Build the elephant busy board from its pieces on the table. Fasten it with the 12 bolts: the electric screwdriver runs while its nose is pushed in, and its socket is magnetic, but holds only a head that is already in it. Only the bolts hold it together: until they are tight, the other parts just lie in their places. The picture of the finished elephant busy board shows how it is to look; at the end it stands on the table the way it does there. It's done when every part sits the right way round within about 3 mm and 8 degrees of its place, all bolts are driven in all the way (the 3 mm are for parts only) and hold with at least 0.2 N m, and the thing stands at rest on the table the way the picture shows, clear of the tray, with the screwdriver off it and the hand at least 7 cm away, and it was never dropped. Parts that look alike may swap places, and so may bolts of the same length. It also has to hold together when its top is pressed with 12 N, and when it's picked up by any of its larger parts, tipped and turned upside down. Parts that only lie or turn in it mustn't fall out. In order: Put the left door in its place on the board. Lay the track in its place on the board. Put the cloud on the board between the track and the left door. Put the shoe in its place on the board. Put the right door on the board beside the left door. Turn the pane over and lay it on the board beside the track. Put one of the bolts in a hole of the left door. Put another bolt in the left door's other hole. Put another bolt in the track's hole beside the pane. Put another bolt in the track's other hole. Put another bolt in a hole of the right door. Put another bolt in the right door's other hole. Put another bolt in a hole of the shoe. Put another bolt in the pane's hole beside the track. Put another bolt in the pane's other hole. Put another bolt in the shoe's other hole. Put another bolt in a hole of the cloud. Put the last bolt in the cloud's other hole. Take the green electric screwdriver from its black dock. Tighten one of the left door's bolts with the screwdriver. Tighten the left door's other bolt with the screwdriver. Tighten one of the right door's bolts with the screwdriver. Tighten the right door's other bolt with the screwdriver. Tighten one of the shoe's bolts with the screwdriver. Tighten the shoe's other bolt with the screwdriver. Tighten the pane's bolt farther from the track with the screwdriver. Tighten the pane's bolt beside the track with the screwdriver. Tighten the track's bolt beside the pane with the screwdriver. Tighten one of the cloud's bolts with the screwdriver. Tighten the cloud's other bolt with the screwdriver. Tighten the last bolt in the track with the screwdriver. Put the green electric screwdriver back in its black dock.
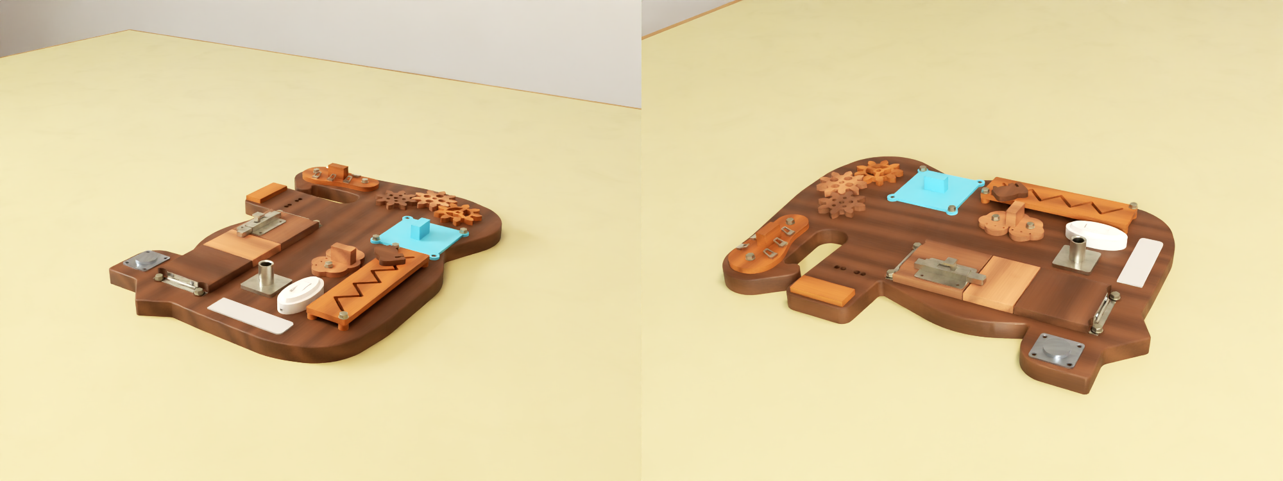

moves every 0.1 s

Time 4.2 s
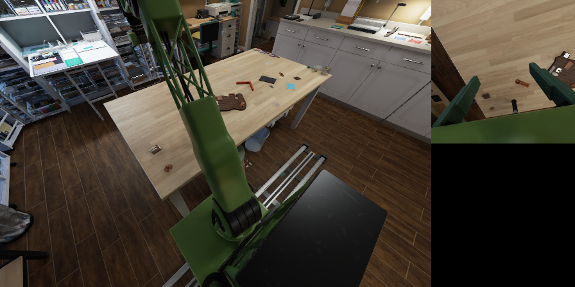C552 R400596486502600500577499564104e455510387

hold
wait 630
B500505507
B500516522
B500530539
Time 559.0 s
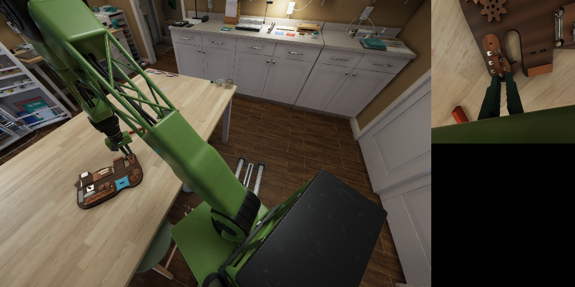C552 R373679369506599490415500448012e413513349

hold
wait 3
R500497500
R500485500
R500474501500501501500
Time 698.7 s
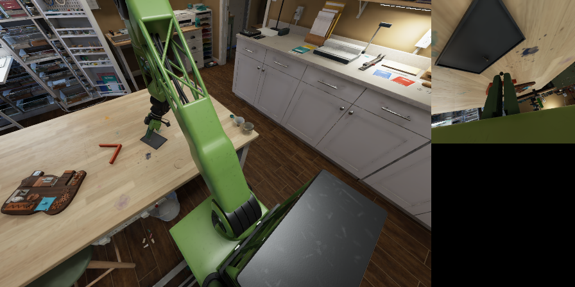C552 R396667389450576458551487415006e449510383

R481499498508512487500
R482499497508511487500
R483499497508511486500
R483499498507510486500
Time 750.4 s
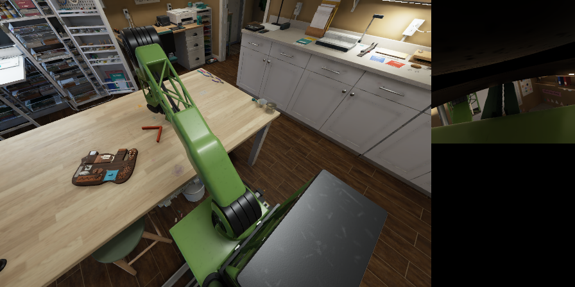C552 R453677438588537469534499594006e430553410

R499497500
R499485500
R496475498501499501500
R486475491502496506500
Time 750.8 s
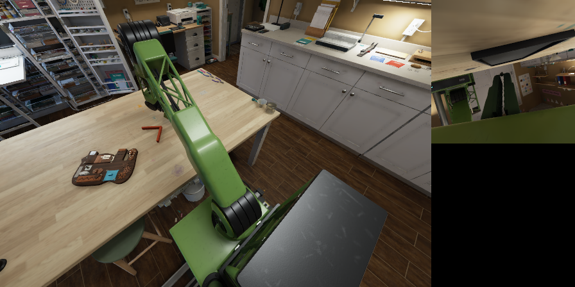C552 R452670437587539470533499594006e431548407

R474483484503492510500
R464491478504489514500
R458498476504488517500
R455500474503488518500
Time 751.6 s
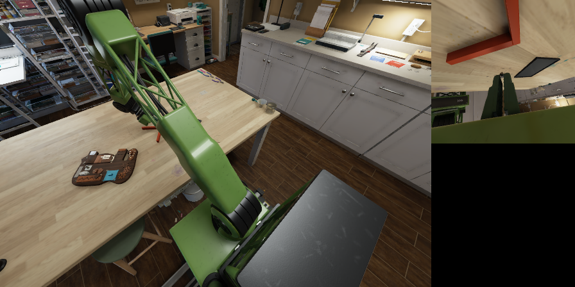C552 R416667417564577502498499600006e422522374

R455499473499488518500
R455499474498488519500
R454499474497487519500
R455499473496487518500
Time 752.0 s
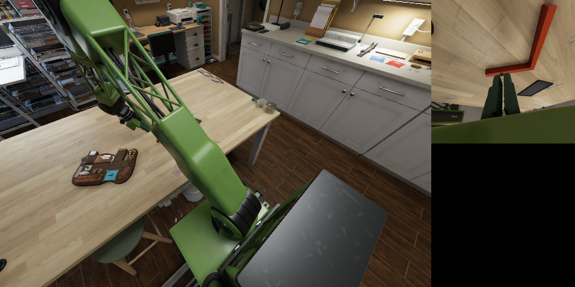C552 R396667406540591510479498598006e421513361

R454499472495487518500
R454501472494487518500
R454499472493487518500
R454499472493487517500
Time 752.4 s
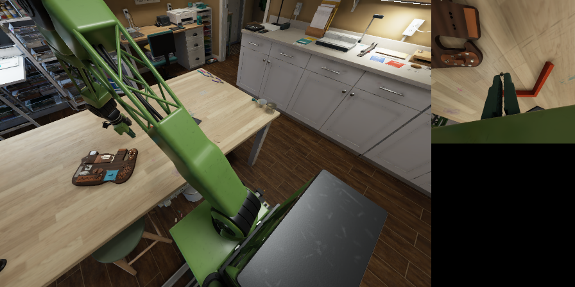C552 R376667394514599508460499592006e421508352

R456499473492487517500
R458498474491488516500
R463498477492490514500
R472499482493492510500
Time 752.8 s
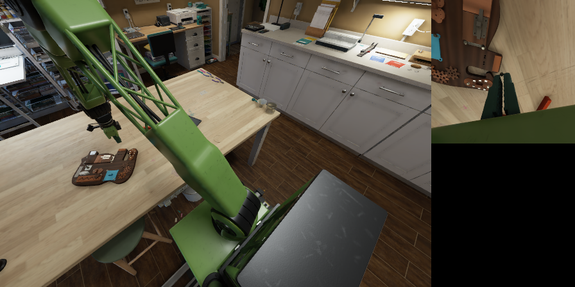C552 R359666383493600498446498584006e419507348

R482499488495494507500
R491500495
hold
hold
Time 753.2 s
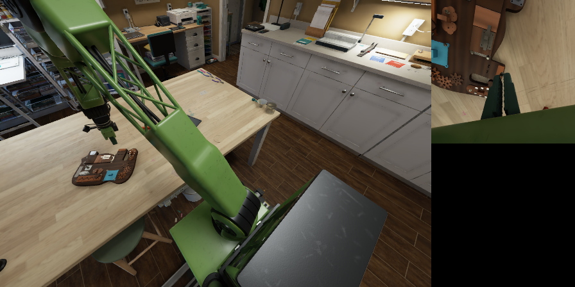C552 R356666381489599494443498582006e418508348

hold
B500500501
B500496510
B500490527
B500483545
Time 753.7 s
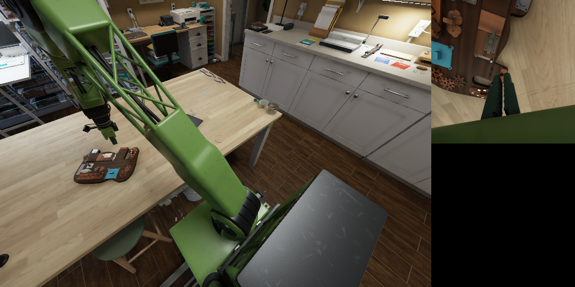C552 R355666381489599494443499582006e418508348

B499478556
B498477560
B498479555
R500500500 B498484542
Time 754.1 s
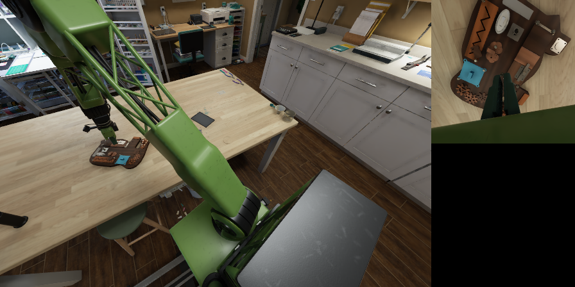C552 R356666381489599494443498582006e418508348

B498491524
hold
hold
hold
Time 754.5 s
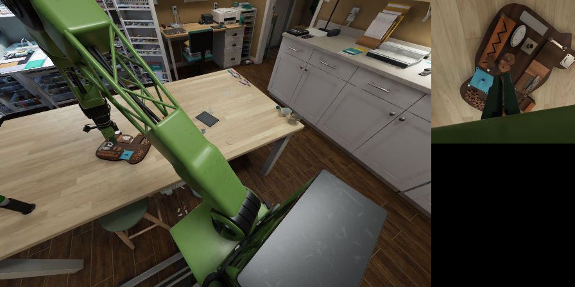C552 R356666381489599494443499582006e418508348

hold
hold
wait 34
R500508500
R501518501
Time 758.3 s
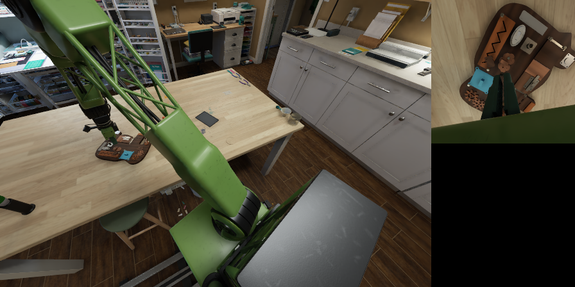C552 R355667381489599494443498582006e418508349

R501524501
R501521500
R501515500
R501509500
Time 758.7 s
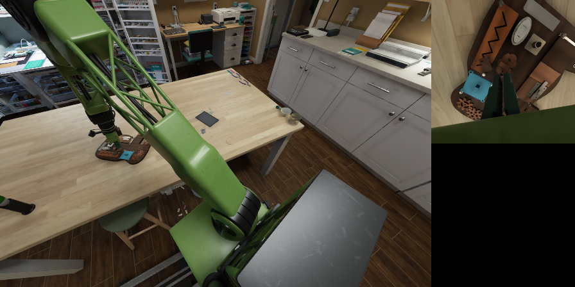C552 R356676381489599494443499582006e414513352

R500504500
R500502500
R500502500
hold
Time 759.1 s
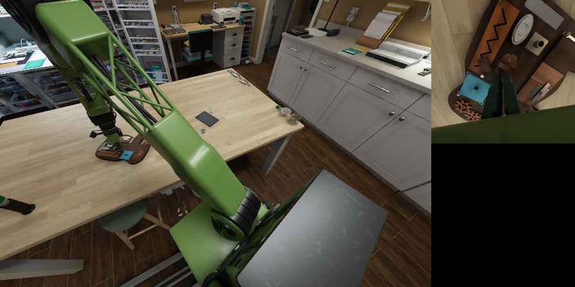C552 R356677381489599494443499582006e413514352

hold
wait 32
R500501500
hold
R500502500
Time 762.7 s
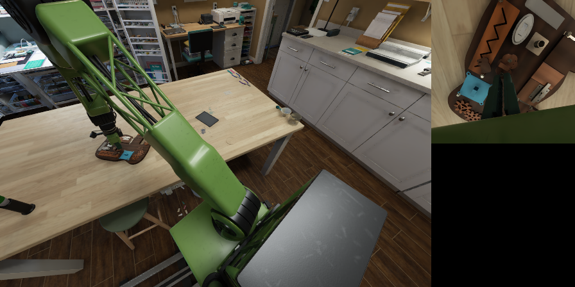C552 R356677381489599494443499582006e413514352

hold
R500502500
hold
R499502500
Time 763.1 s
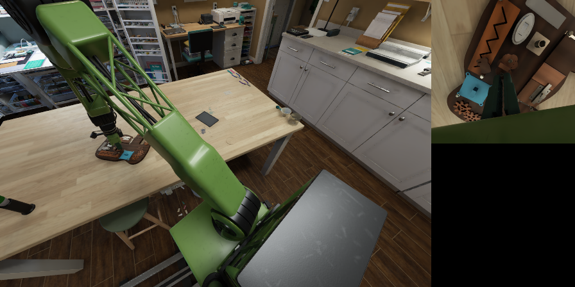C552 R356678381489599494443499582006e412515352

R500502500
R500502500
R500502500
R500502500
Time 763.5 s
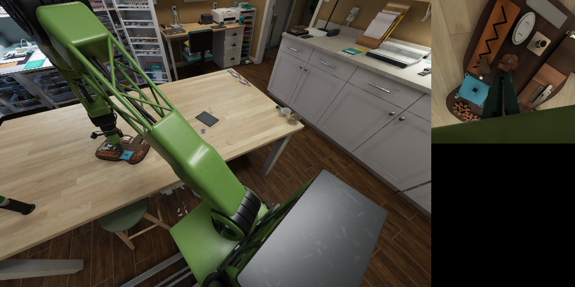C552 R356679381489599494443499582006e412515353

R500502500
hold
hold
hold
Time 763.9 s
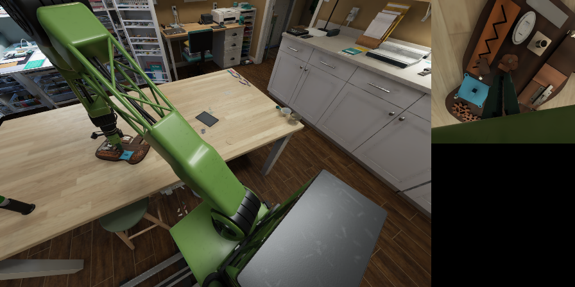C552 R356679381489599494443498582006e412516353

hold
hold
hold
hold
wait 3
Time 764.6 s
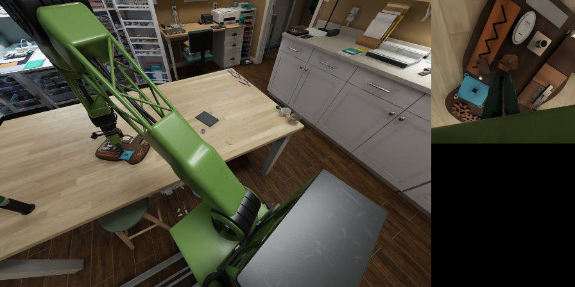C552 R356679381489599494443499582006e412516353

hold
hold
hold
hold
hold
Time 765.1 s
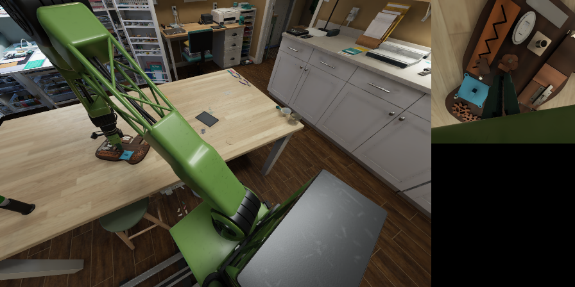C552 R356679381489599494443499582006e412516353

hold
hold
hold
hold
hold
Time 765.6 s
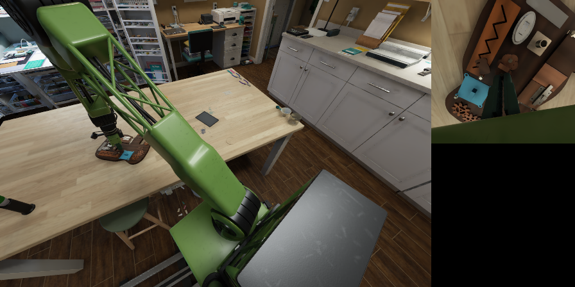C552 R356679381489599494443499582006e412516353

hold
hold
hold
hold
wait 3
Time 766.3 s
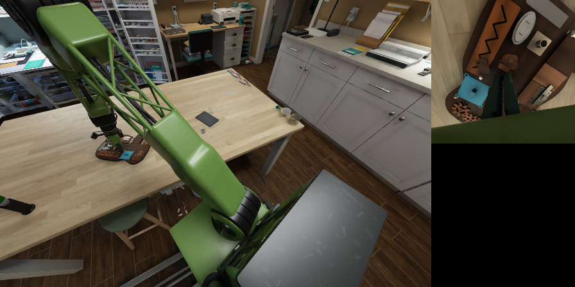C552 R356679381489599494443499582006e412516353

hold
hold
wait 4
R500500500500500500514
R500500500500500500506
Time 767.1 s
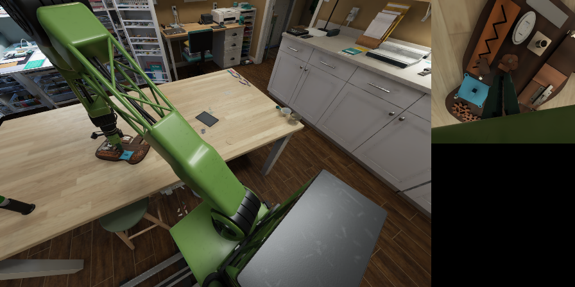C552 R356679381489599494443499582009e412516353

hold
hold
hold
hold
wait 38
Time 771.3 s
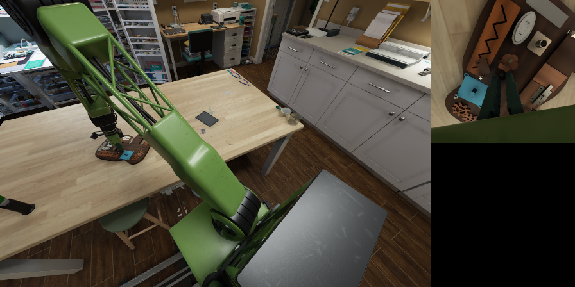C552 R356679381489599494443499582012e412516353

R500490500
R500478500
R500472500
R500477500
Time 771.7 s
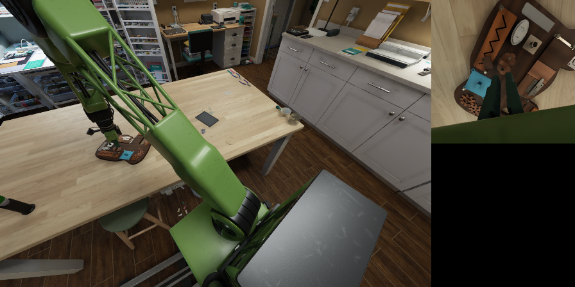C552 R356671381489599494443498582012e416511350

R500487500
R500494500
hold
hold
hold
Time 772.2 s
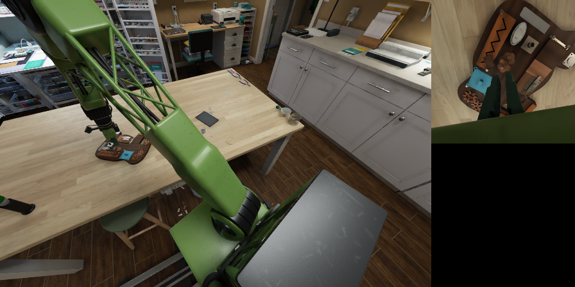C552 R356668381489599494443498582012e417509349

B499498504
B498493514
B497486529
B495480543
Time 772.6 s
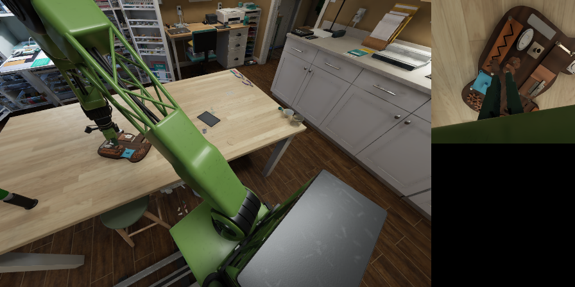C552 R356668381489599494443499582012e417509348

B492474554
B490470564
B488466571
B485465575
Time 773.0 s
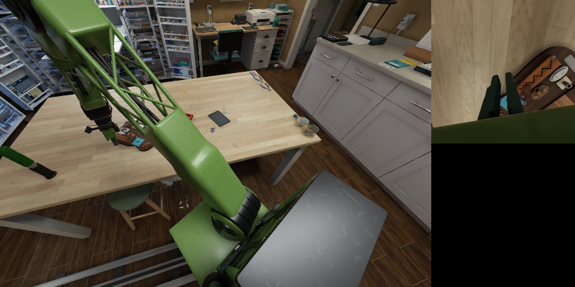C552 R356668381489599494443499582012e418509349

B482466575
B481469573
B482472567
B483476559
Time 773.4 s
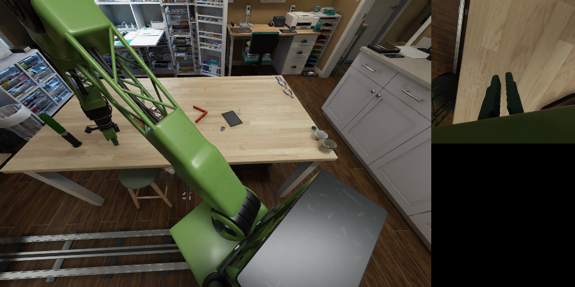C552 R356668381489599494443498582012e417509349

B485481549
B488487537
B492493523
hold
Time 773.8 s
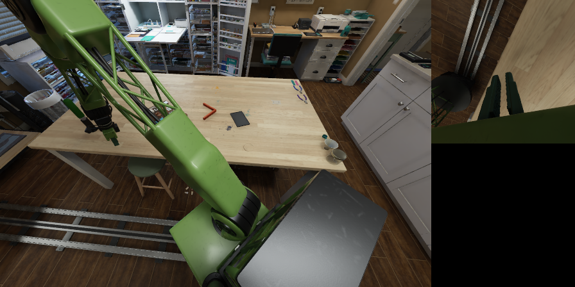C552 R356668381489599495443498582012e417509349

hold
hold
hold
hold
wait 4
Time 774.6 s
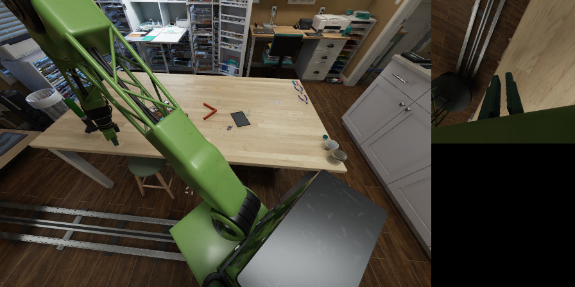C552 R356668381489599494443499582012e417509349

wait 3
R498497502500502500500
R493486506501509499500
R488475511501517498500
R484465514501523498500
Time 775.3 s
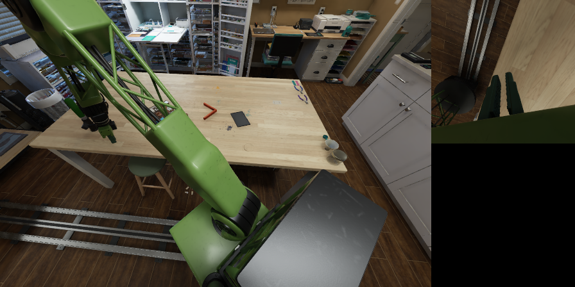C552 R353663384490599496454499589012e419507348

R481461517501527497540
R478459518501528497540
R475463519501527497540
R472467521500523498540
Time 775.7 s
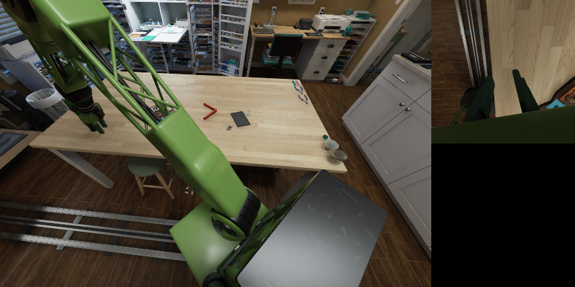C552 R345646392493600501493498600044e421504344

R468472523500520498500
R464477526500517498500
R462480526500514498500
R461480526500513499500
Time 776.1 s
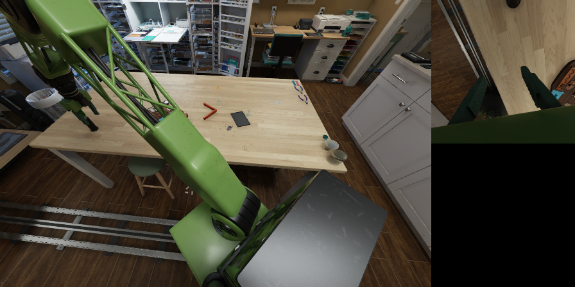C552 R331635402497600502519499598070e416509348

R460481526500514499500
R459482526500514499500
R460483526500513499500
R461482526500513499500
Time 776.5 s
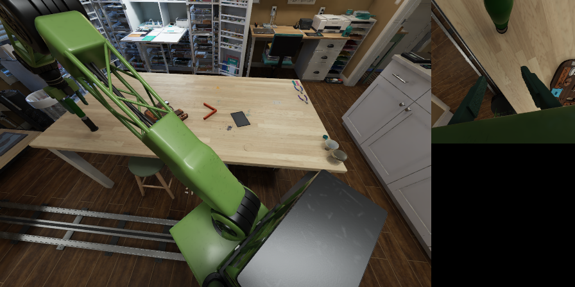C552 R315626413500600502538498592070e406521353

R461482527499513499500
R462483526499513499500
R466486524500511500500
R474489518500508500500
